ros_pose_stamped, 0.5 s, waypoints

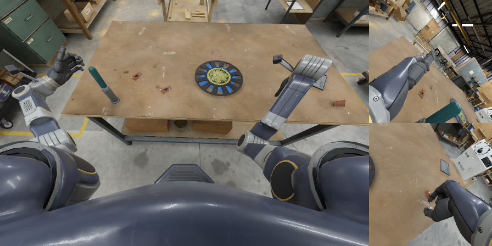R 491 -459 881, 0 0 -100, 62 -78 0, 8, tips 15 30 124, 15 62 125, 7 44 74, -10 40 66, -21 39 60. L 593 478 960, 33 -94 -3, -94 -33 -5, 0, tips 64 -96 80, 23 -80 104, 5 -84 111, -13 -78 105, -32 -69 91. Base. Head 0 64. Camera 96 1 1351, 44 0 -90, 0 -100 0
right_pose: {position: {x: 0.4912, y: -0.4589, z: 0.8814}, orientation: {x: -0.944, y: -0.331, z: 0.000, w: 0.001}}
right_gripper: {position: 0.0085}
right_thumb: {thumb_x: 0.0152, thumb_y: 0.0296, thumb_z: 0.1241}
right_index: {index_x: 0.0153, index_y: 0.0624, index_z: 0.1249}
right_middle: {middle_x: 0.0066, middle_y: 0.0436, middle_z: 0.0737}
right_ring: {ring_x: -0.0095, ring_y: 0.0403, ring_z: 0.0656}
right_little: {little_x: -0.0211, little_y: 0.0389, little_z: 0.0598}
left_pose: {position: {x: 0.5934, y: 0.4781, z: 0.9599}, orientation: {x: 0.575, y: -0.428, z: 0.579, w: 0.388}}
left_gripper: {position: 0.0000}
left_thumb: {thumb_x: 0.0643, thumb_y: -0.0956, thumb_z: 0.0799}
left_index: {index_x: 0.0226, index_y: -0.0800, index_z: 0.1044}
left_middle: {middle_x: 0.0049, middle_y: -0.0842, middle_z: 0.1111}
left_ring: {ring_x: -0.0132, ring_y: -0.0782, ring_z: 0.1055}
left_little: {little_x: -0.0315, little_y: -0.0689, little_z: 0.0908}
base: {forward: 0.0000, left: 0.0000, turn_left: 0.000}
head: {pan: 0.001, tilt: 1.111}

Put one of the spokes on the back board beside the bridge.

right_pose: {position: {x: 0.5161, y: -0.5383, z: 0.8389}, orientation: {x: -0.994, y: -0.108, z: -0.002, w: -0.004}}
right_gripper: {position: 0.0078}
right_thumb: {thumb_x: 0.0148, thumb_y: 0.0304, thumb_z: 0.1246}
right_index: {index_x: 0.0146, index_y: 0.0630, index_z: 0.1253}
right_middle: {middle_x: 0.0066, middle_y: 0.0437, middle_z: 0.0738}
right_ring: {ring_x: -0.0098, ring_y: 0.0403, ring_z: 0.0657}
right_little: {little_x: -0.0212, little_y: 0.0389, little_z: 0.0596}
left_pose: {position: {x: 0.5932, y: 0.4783, z: 0.9599}, orientation: {x: 0.575, y: -0.428, z: 0.579, w: 0.388}}
left_thumb: {thumb_x: 0.0642, thumb_y: -0.0956, thumb_z: 0.0800}
left_index: {index_x: 0.0226, index_y: -0.0802, index_z: 0.1045}
left_middle: {middle_x: 0.0048, middle_y: -0.0844, middle_z: 0.1111}
left_ring: {ring_x: -0.0131, ring_y: -0.0782, ring_z: 0.1054}
left_little: {little_x: -0.0316, little_y: -0.0682, little_z: 0.0910}
base: {forward: -0.0001, left: 0.0001, turn_left: 0.000}
head: {pan: -0.001, tilt: 1.110}
